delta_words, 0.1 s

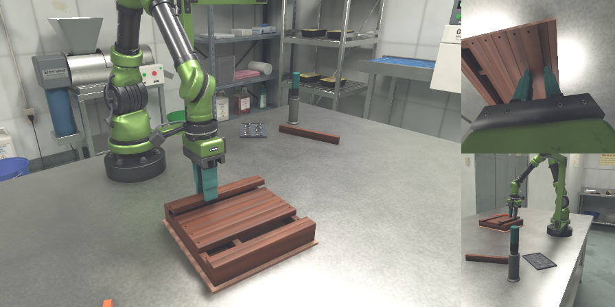R -56 357 600, 4 100 -6, -52 7 85, 26. Camera 432, -1 41 91, 100 2 0

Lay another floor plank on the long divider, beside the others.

R down 2 tipnear 2 tipright 2 close 26
